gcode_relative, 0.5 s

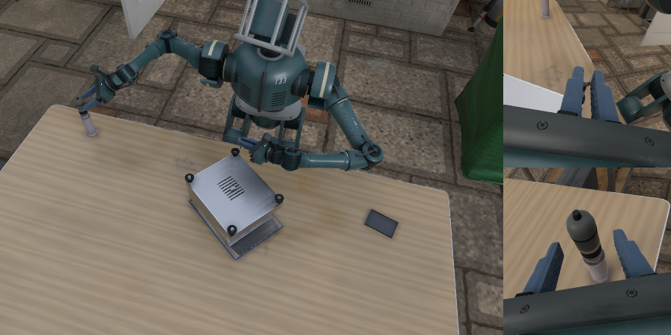R 254 -690 183, 42 -73 -53, -87 -50 -1, 60. L 325 -24 235, -38 -88 -28, -91 41 -7, 11. Base. Camera 1210 154 1332, -58 -9 -81, -23 97 6

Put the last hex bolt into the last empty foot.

T1 G91 G1 X0.5 Y-0.6 Z-0.5
T2 G91 G1 X-0.7 Y-17.0 Z-17.9 A0.0 B1.4 C0.4 S0.0
